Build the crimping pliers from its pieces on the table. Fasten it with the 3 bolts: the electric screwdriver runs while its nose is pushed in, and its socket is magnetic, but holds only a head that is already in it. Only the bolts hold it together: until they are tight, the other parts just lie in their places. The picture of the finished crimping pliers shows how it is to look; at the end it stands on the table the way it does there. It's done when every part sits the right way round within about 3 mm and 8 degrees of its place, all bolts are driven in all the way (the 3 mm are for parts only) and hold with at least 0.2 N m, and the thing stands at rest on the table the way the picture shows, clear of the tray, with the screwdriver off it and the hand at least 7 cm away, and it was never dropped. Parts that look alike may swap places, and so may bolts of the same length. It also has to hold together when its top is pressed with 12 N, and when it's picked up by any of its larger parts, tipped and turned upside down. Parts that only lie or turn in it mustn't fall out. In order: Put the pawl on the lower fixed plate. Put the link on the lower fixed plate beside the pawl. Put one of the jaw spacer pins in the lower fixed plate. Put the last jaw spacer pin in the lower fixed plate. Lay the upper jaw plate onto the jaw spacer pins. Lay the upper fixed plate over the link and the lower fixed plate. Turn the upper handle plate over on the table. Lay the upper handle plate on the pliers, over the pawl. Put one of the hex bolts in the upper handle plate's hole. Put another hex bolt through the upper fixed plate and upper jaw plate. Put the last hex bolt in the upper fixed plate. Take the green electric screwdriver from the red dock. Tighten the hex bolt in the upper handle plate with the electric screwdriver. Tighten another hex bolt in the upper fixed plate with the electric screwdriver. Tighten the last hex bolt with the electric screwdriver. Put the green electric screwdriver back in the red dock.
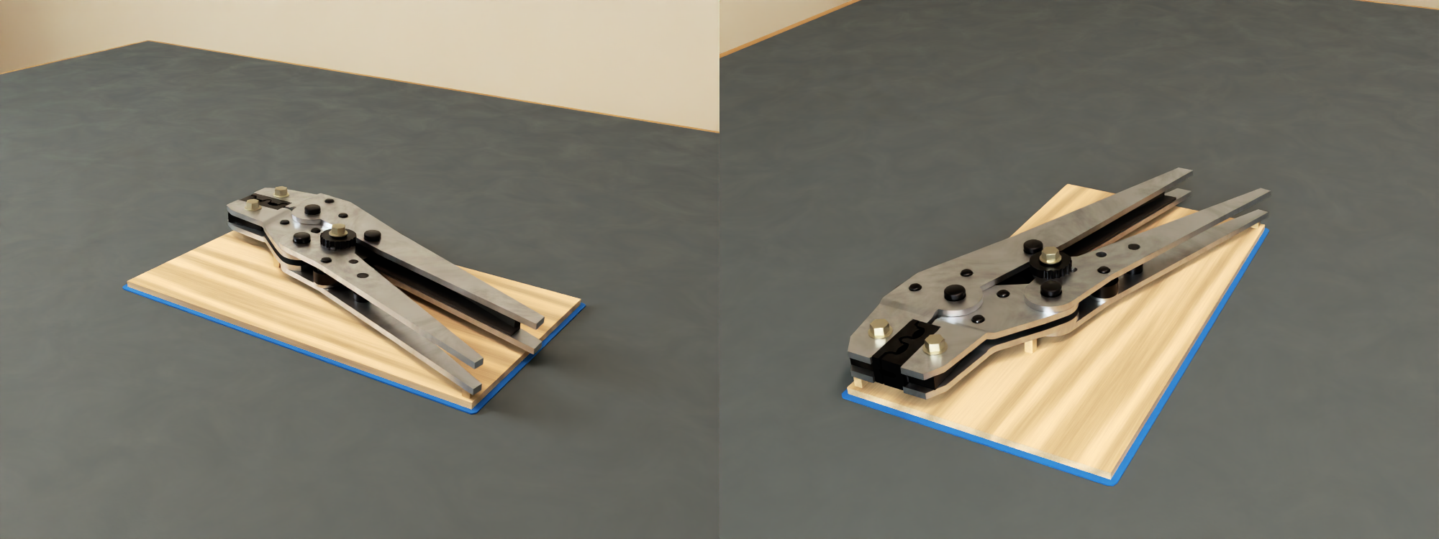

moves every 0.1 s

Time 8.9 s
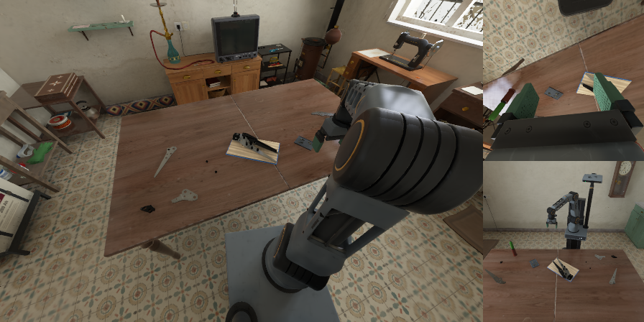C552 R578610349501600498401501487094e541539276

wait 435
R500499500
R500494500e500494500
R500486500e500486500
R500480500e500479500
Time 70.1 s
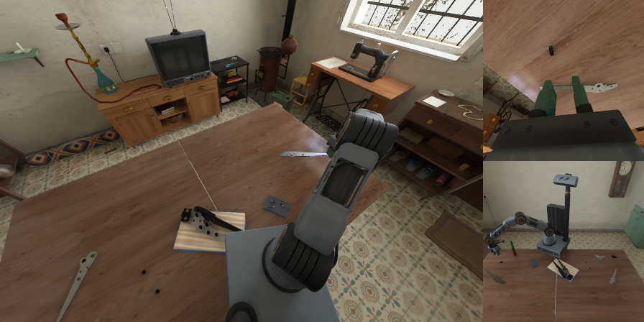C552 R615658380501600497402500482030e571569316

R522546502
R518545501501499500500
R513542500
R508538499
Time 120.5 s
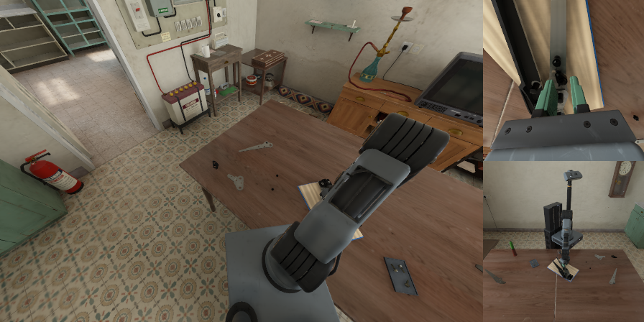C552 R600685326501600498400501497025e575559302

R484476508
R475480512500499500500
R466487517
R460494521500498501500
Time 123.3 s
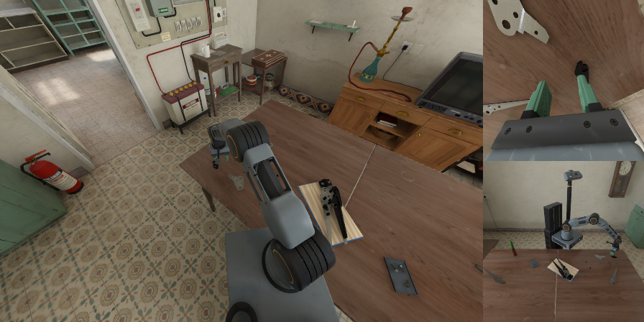C552 R469678391502600499402502480047e504581327

R473514514
R481516511500499500500
R489517507
R495515503
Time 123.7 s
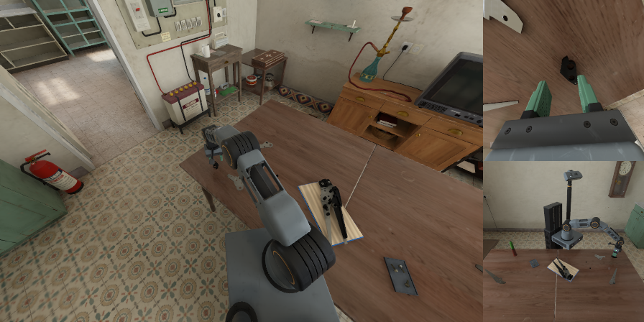C552 R462684395502600499402502479047e499593330

R498512501
R499507500
R500504500
hold
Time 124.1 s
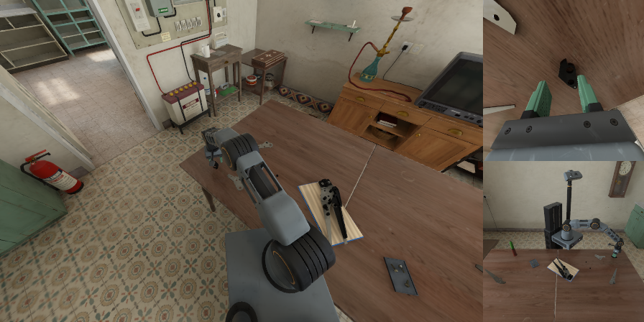C552 R462687395502600499402502479047e498596330

hold
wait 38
R499502501
R498504501500501500500
R497507501
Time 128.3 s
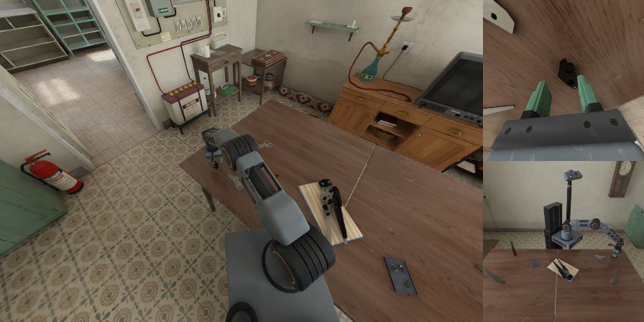C552 R462688395502600499402502480047e498597330

R497509501500501500500
R497511502500501500500
R497510502
R498511500
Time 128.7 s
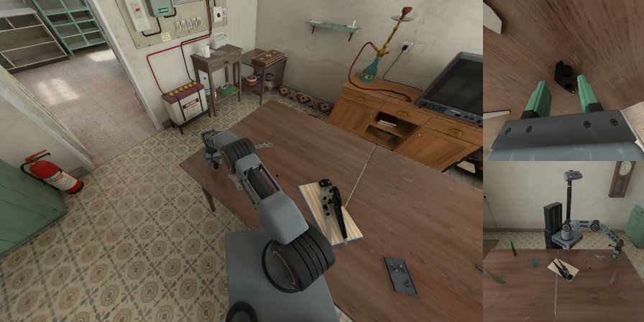C552 R460692396502600499402502481047e497601331

R499509500
R500508500
R500506500
R500505500
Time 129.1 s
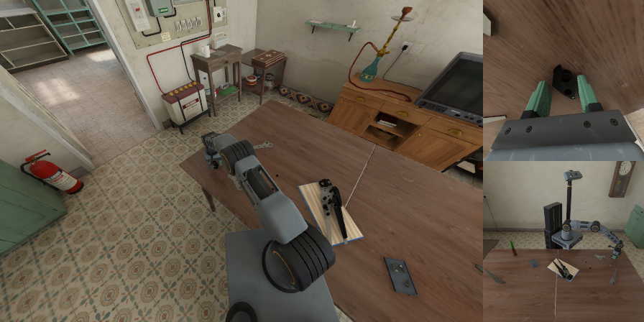C552 R460695396502600499402502481047e497604331

R500503500500500500460
R501501500500500500460
R501500500500500500460
R500500500500500500460
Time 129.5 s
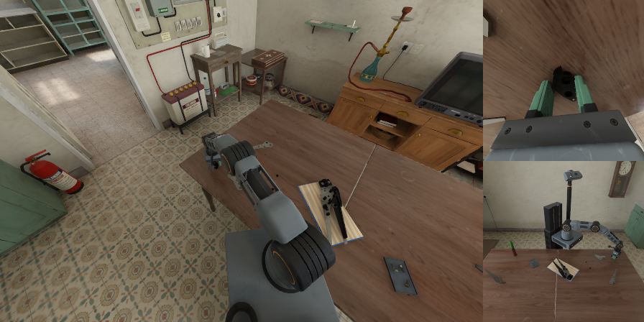C552 R460696396502600499402502481034e497605332

R500500500500500500466
hold
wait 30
R500498500
R500496499
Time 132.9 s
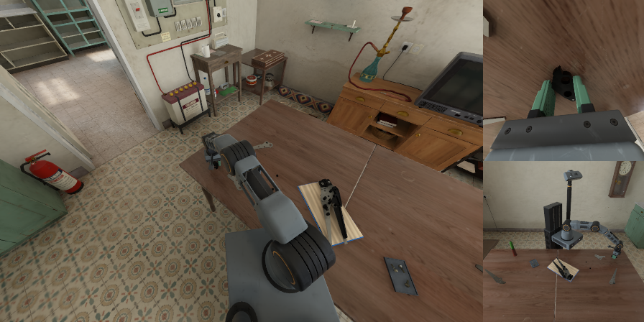C552 R460696396502600499402502481033e497604331

R500490500
R500483500
R502476500500501500500
R505471498500502500500
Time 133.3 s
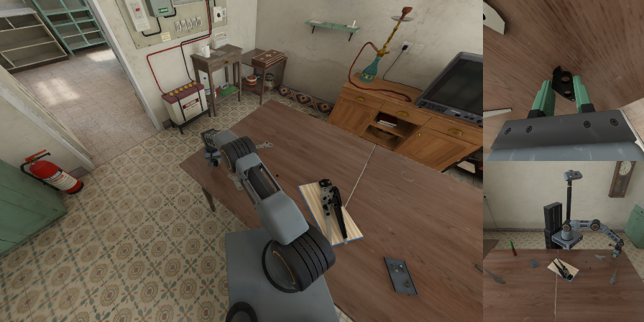C552 R461688396502600500402502482033e497599331

R511471495500505500500
R518474491500508500500
R528481487500511500500
R536487483499515500500
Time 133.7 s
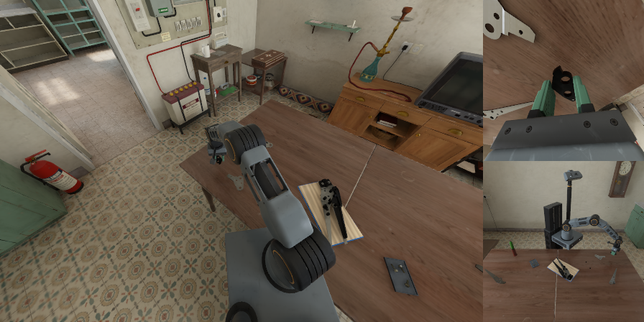C552 R470679391502600500400502494033e502585328

R543494481499518500500
R548499480500519500500
R551501479500520500500
R551501478500520500500
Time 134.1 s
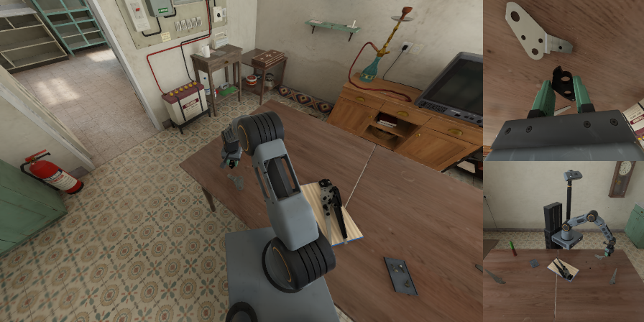C552 R489678383501600500403501522033e511572324

R550499478499520500500
R551498478499521499500
R551498479500521499500
R551499479500520500500
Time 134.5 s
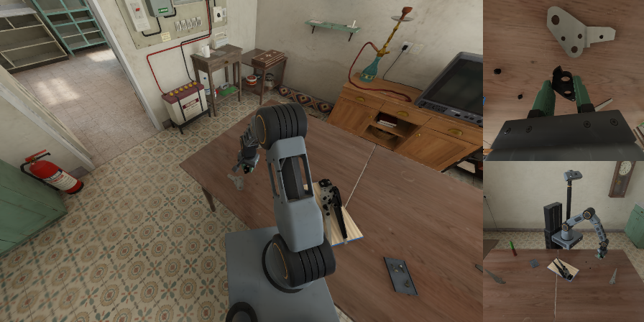C552 R511678373501600500413501550033e521563321

R551499479500520500500
R550499478500520500500
R549499479500520499500
R549499480499520499500
